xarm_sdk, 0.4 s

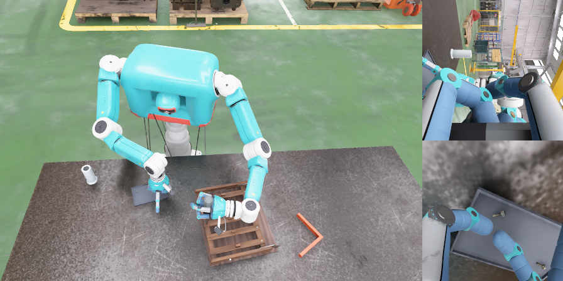R 469 57 24, -1 -1 -100, 17 -99 0, 5, tips 0 -9 111, 95 0 110, 0 10 111, -96 0 109. L 585 223 189, 10 -99 2, 72 8 69, 0, tips 0 -1 113, 6 0 76, 0 -10 76, -8 0 76. Base. Camera 1047 340 1105, -65 -8 -76, -18 98 4
right.set_servo_cartesian([469.3, 56.9, 24.3, 179.7, 0.3, 9.6])
right.set_gripper_position(37)
right.move_thumb(0.0, -9.3, 111.3)
right.move_index(94.5, 0.0, 110.1)
right.move_middle(0.0, 9.5, 111.2)
right.move_ring(-96.2, 0.0, 108.6)
left.set_servo_cartesian([585.2, 223.1, 188.9, 88.6, 46.3, 4.8])
left.set_gripper_position(0)
left.move_thumb(0.0, -0.6, 113.2)
left.move_index(5.5, 0.0, 76.2)
left.move_middle(0.0, -10.4, 75.7)
left.move_ring(-8.0, 0.0, 75.8)
base.move(0.0, 0.0, 0.0)

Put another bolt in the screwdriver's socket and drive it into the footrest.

right.set_servo_cartesian([469.2, 56.9, 24.4, 179.7, 0.3, 9.6])
right.set_gripper_position(36)
right.move_thumb(0.0, -9.1, 111.3)
right.move_index(96.9, 0.0, 107.7)
right.move_middle(0.0, 10.1, 111.3)
right.move_ring(-96.3, 0.0, 108.9)
left.set_servo_cartesian([585.1, 223.5, 183.6, 89.3, 46.3, 5.3])
left.set_gripper_position(2)
left.move_thumb(3.0, -0.6, 112.5)
left.move_index(21.6, -2.0, 18.3)
left.move_middle(4.0, -22.5, 17.4)
left.move_ring(-21.8, -4.0, 17.3)
base.move(-0.1, 0.0, 0.0)
